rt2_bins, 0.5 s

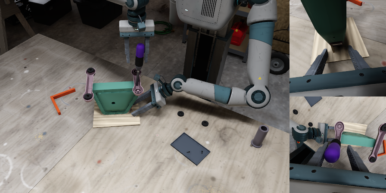R 530 -90 323, 1 -1 -100, 59 -81 1, 62. L 536 -109 22, 48 -65 -59, -81 -59 0, 66. Base. Camera 1266 410 976, -61 -38 -70, -53 85 0

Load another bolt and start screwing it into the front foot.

0 122 134 131 118 117 128 132 128 128 128 128 128 128 124 128 128 128
